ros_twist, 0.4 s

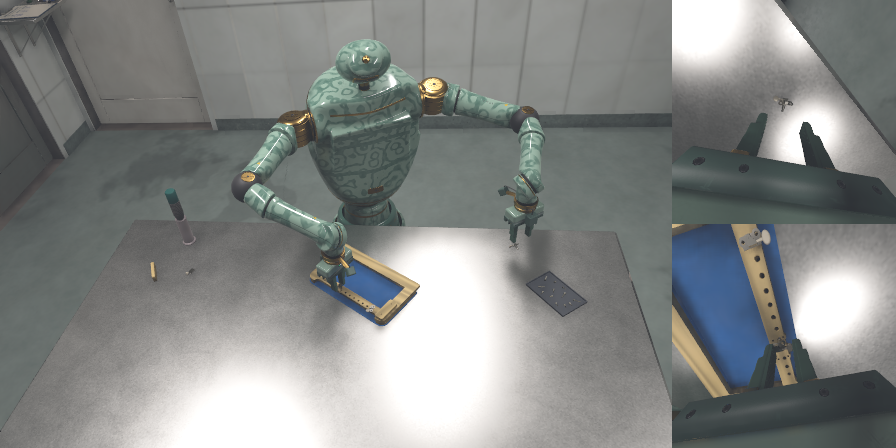R 533 -247 53, -4 0 -100, 54 -84 -2, 24. L 551 353 64, 0 1 -100, -14 99 1, 46. Base. Camera 1630 -417 1282, -74 13 -66, 26 96 -11

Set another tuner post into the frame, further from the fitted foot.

right_twist: {linear: {x: -0.004, y: -0.001, z: -0.007}, angular: {x: 0.00, y: 0.00, z: 0.00}}
right_gripper: {position: 0.000}
left_twist: {linear: {x: 0.000, y: 0.000, z: 0.000}, angular: {x: 0.00, y: 0.00, z: 0.00}}
left_gripper: {position: 0.046}
cmd_vel: {linear: {x: 0.000, y: 0.000}, angular: {z: 0.000}}
